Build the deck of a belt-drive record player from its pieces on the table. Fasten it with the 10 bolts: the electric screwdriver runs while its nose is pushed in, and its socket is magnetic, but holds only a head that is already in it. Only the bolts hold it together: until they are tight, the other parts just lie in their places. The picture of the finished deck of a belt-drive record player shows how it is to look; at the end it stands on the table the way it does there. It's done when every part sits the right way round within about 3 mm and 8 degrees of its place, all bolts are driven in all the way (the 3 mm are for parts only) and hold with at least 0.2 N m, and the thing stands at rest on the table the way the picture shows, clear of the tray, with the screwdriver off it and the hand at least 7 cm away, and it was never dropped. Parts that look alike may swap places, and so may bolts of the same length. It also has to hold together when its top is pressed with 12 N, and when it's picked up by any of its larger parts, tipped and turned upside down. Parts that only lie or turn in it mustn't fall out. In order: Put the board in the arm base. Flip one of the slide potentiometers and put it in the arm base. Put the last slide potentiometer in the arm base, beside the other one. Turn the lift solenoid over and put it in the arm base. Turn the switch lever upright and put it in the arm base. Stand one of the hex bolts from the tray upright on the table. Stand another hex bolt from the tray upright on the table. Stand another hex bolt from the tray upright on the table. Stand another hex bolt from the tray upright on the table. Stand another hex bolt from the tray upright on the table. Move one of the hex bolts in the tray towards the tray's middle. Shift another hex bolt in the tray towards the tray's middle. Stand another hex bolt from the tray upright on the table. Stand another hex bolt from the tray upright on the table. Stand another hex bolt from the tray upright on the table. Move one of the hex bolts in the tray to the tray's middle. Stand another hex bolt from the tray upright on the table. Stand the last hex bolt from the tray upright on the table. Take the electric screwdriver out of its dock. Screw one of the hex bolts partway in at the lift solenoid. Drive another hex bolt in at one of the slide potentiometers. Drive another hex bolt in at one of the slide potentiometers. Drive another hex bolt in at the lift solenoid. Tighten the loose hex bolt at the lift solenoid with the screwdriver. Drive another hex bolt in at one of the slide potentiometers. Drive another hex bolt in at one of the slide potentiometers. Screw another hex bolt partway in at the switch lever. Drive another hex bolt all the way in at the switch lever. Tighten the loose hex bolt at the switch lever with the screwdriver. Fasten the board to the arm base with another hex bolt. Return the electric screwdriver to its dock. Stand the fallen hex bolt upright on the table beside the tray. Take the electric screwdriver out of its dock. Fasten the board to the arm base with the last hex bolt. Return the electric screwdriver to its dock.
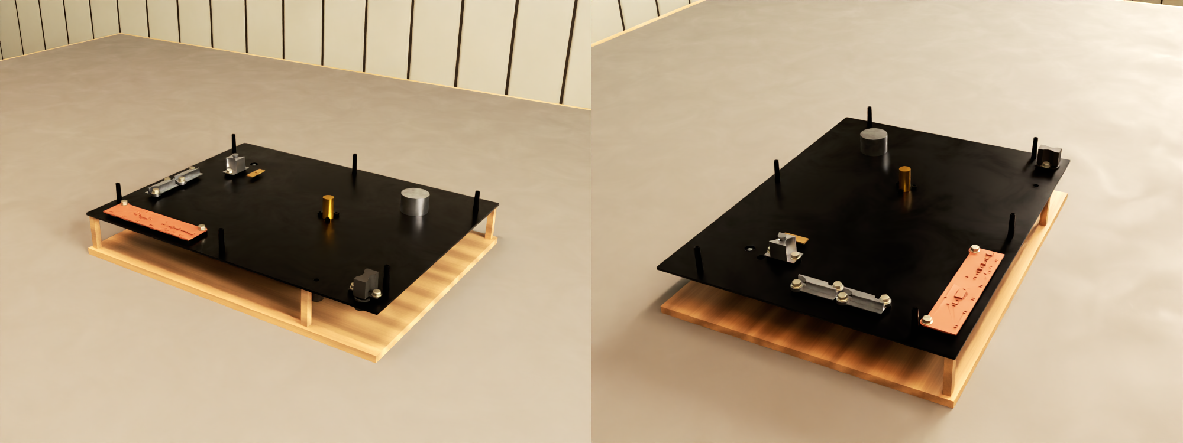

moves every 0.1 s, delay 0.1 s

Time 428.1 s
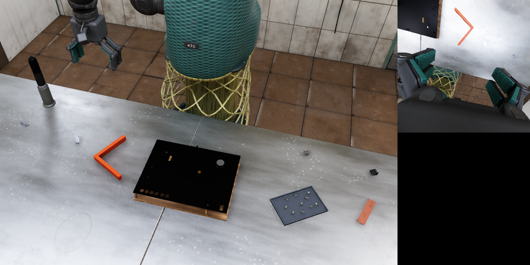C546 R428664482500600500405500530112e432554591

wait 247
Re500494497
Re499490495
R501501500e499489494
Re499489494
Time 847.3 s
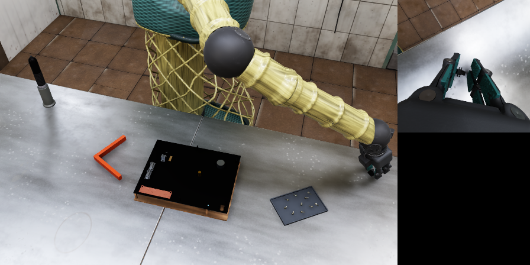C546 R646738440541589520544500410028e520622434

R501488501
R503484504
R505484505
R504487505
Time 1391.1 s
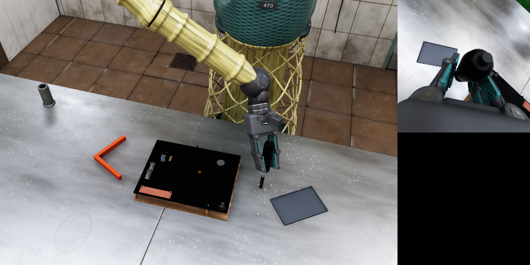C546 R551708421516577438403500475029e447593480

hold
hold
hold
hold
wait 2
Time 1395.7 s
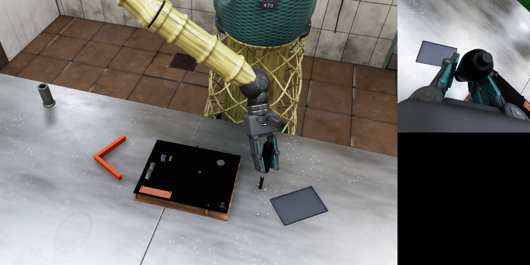C546 R551709421516577438403500475029e447594480

R500505501
R500505501
R500505500
R500504500
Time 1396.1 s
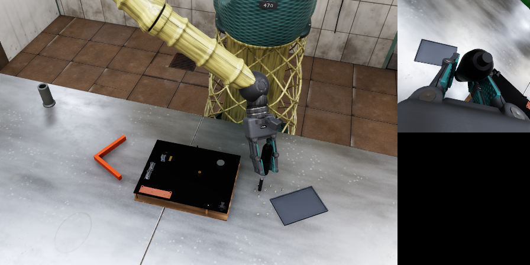C546 R550712421516577438403500475029e447596480

R500504500
R500503501
R500502501
R500501501
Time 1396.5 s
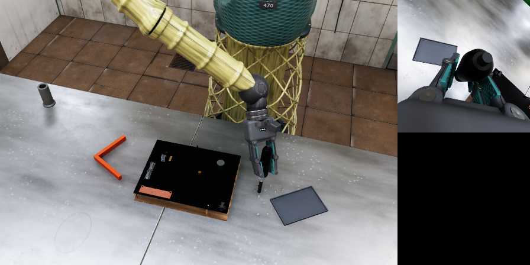C546 R550714421516577438403500475029e448597479

R501501500
R501502500
R500502501
R500502501
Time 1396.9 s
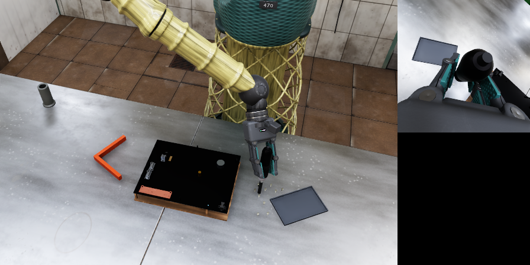C546 R551715421516577438403500475029e448598479

R500499500
R500499500
hold
hold
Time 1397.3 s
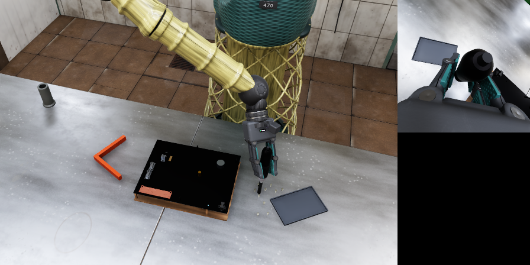C546 R550715421516577438403500475029e448598479

hold
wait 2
R501500501
hold
hold
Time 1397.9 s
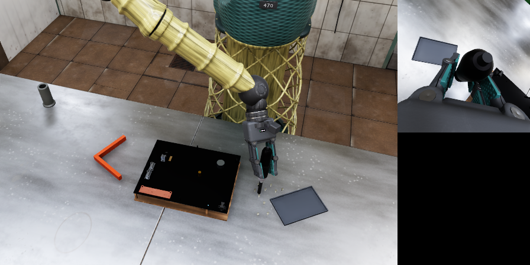C546 R550715421516577438403500475029e448598479

hold
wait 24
R500497500
R501492501
R501487500
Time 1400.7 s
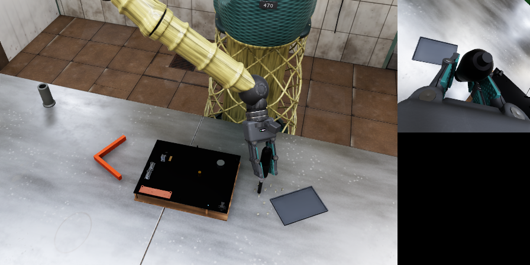C546 R550714421516577438403500475029e448598479

R500484500
R496487501
R493491502
R492494502
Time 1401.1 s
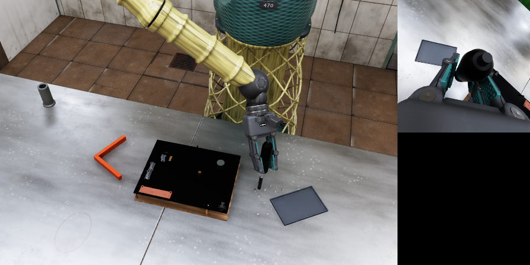C546 R550709422516577438403500475029e447593480

R493496501
R496498500
R499498500
Re496504501
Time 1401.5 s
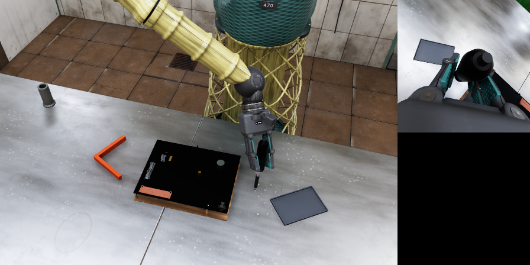C546 R547708422516577438403500475029e445591482

hold
hold
hold
hold
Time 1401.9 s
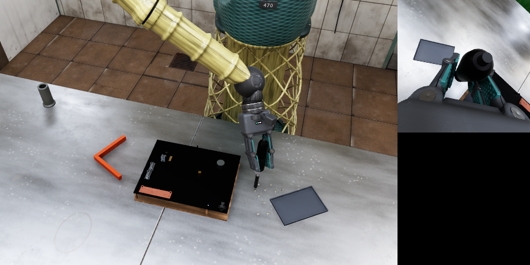C546 R547708422516577438403500475029e444592482

hold
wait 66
R500500501
R500502501
R500504502
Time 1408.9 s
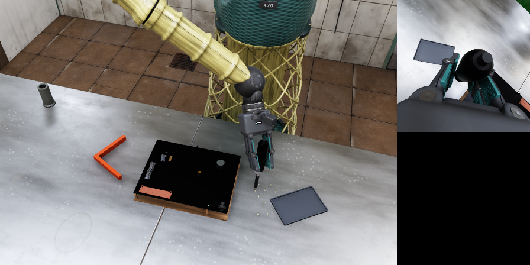C546 R547708422516577438403500475029e444592482

R500505502
R501505501
R501504501
R501503501
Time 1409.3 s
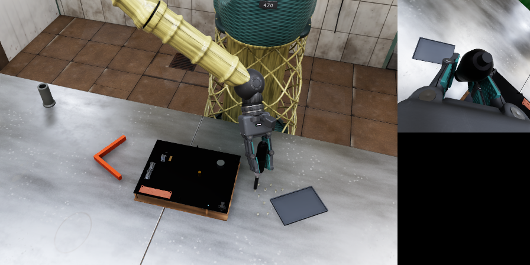C546 R547711422516577438403500475029e444594482

R500502500500500499500
R500501500
hold
hold
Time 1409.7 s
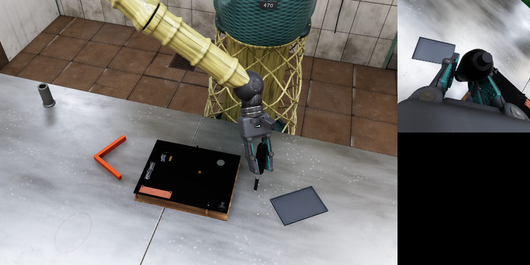C546 R547712422517576438403501475029e444596482

hold
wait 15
R499499501
hold
hold
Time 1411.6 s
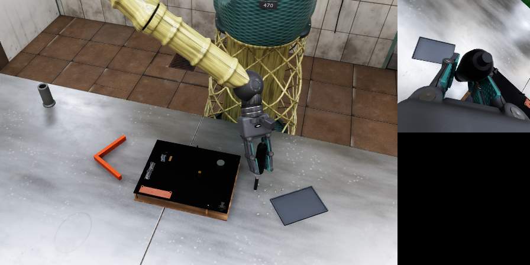C546 R547712422516576438403501475029e444596482

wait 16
R501500500
R501501500
hold
hold
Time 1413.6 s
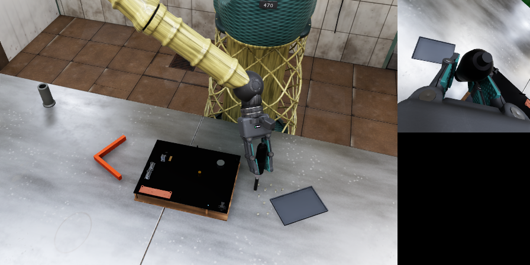C546 R547712422516576438403501475029e444596481

hold
hold
hold
hold
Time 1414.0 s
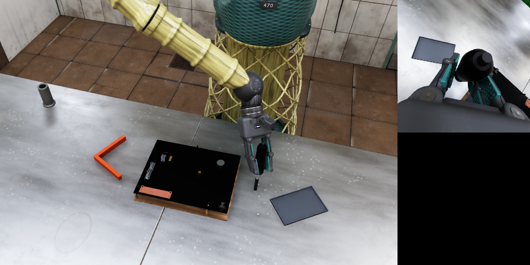C546 R547712422516576438403501475029e444596481

hold
hold
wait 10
R500501501
hold
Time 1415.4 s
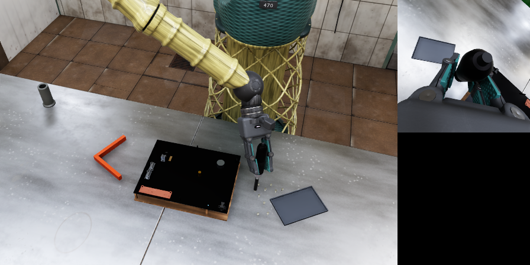C546 R547712422517576438403501475029e444596481

hold
R500500500
hold
hold
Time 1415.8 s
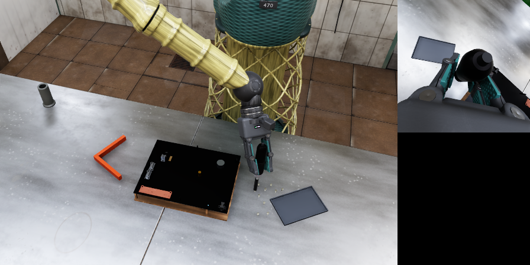C546 R547713422517576438403501475029e444596481

hold
hold
hold
hold
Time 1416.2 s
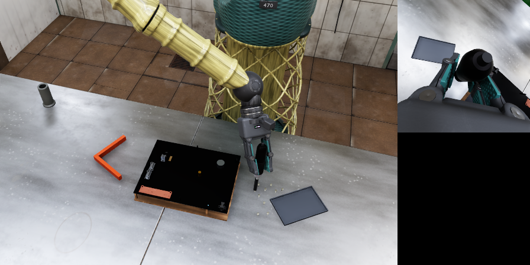C546 R547713422517576438403501475029e444596481

hold
hold
hold
hold
hold
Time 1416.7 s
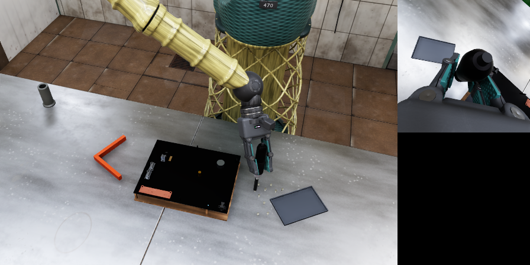C546 R547713422517576438403501475029e444596481

hold
hold
hold
hold
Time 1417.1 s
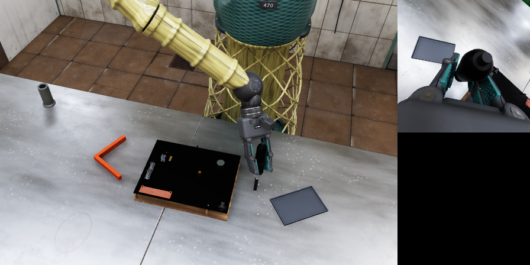C546 R547713422517576438403501475029e444596481

hold
hold
hold
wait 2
R500499500
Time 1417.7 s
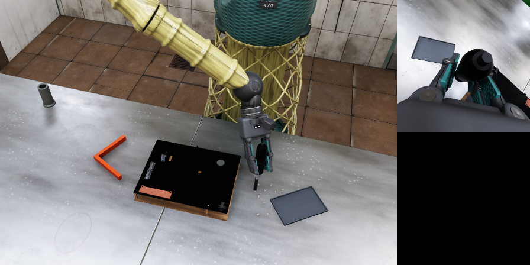C546 R547713422517576438403501475029e444596481

R501496500
R501492500
R501488500
R500486501
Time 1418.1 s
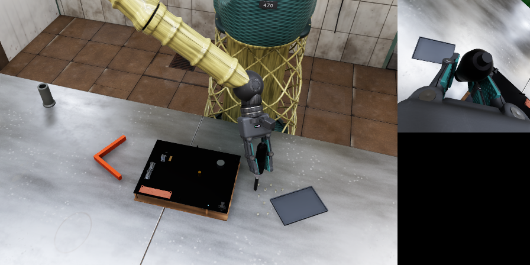C546 R547711422517576438403501475029e444595482

R495483502500498500500
R487480503500495500500
R475477508500490500500e470478529
R464475512500486500500
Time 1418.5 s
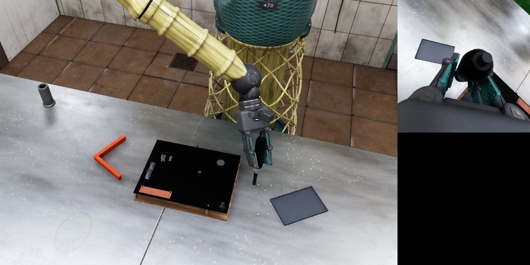C546 R545705423519576438404501472029e441588486

R458479514500483500500
R457483515500482500500e466471547
R456487515500482500500
R455488515501481500500
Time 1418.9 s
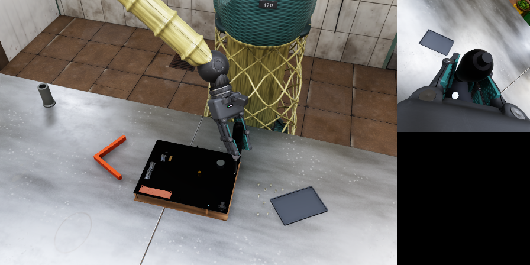C546 R528696429533576444413500450029e425577504

R456489515501481501500
R457491514500482501500
R456494513500482501500
R454496513501482501500
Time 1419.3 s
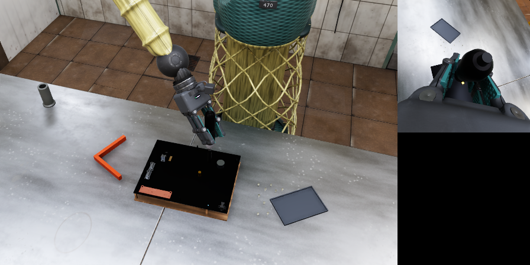C546 R510692435547576455430501429029e423561519

R454498514501481501500e516474509
R456500514500481501500e511483506
R458504513500482501500
R461507513501484501500
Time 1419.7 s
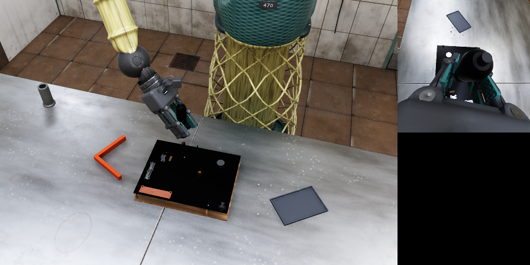C546 R490691441557576469452500412029e427551525

R468511511501487501500
R477513507500490501500
R487512504500494500500
R494510502500497500500
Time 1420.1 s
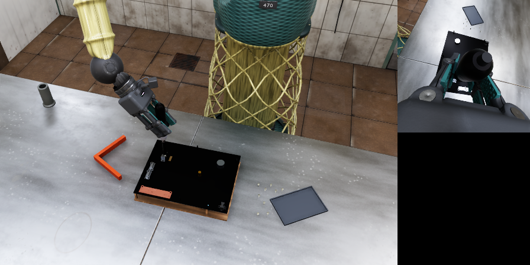C546 R477695446562576481470500405029e425553525

hold
R500501501
hold
hold
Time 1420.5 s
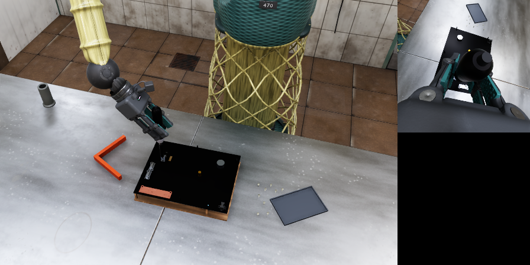C546 R475698447562576482473500404029e424555524

hold
hold
R500499500
hold
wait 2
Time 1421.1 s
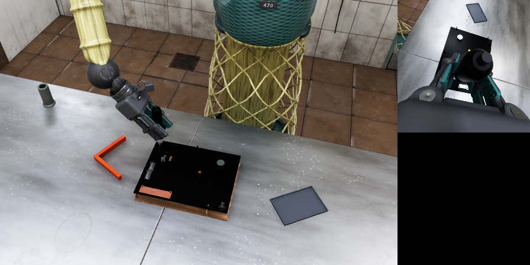C546 R475698447562576482473500404029e424555524

hold
hold
hold
hold
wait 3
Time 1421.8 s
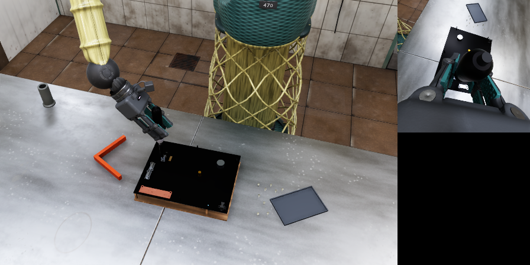C546 R475698446562576482472500404029e424555524

hold
hold
hold
hold
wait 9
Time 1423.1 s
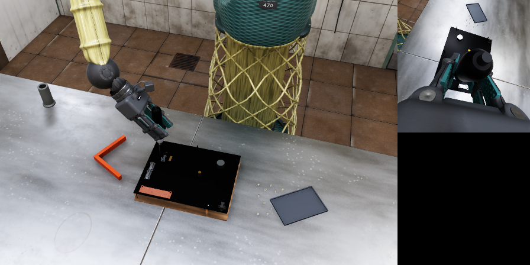C546 R475698446562576482472500404029e424555524

hold
hold
hold
hold
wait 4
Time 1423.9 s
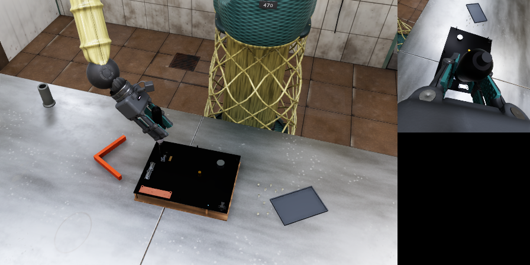C546 R475698446562576482472500404029e424555524

hold
hold
hold
hold
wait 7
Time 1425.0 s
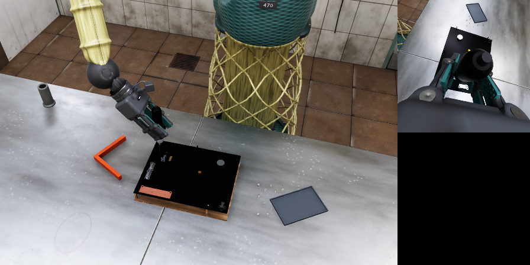C546 R475698446562576482472500404029e424555524

hold
hold
hold
hold
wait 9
